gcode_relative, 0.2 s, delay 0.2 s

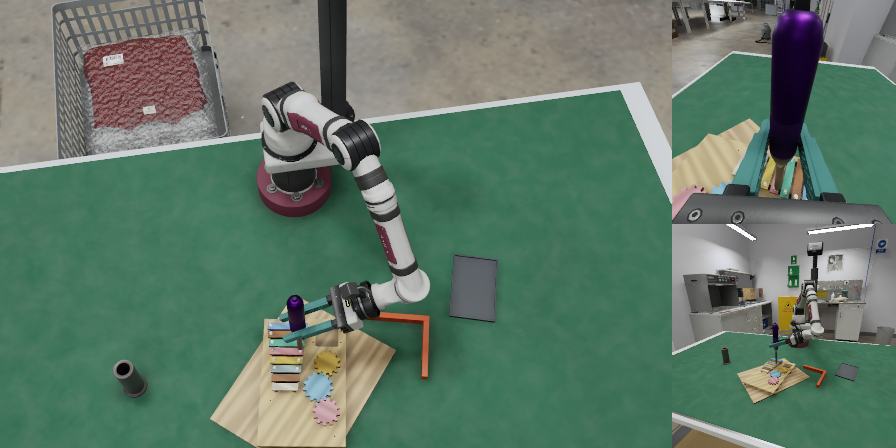R 414 -59 160, 3 -94 -35, -100 -4 0, 30. Camera 978 -49 1504, -50 7 -87, 16 99 -1

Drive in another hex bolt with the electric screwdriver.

G91 G1 X-3.8 Y1.3 Z-1.9 A0.1 B-0.2 C-0.5 S0.0
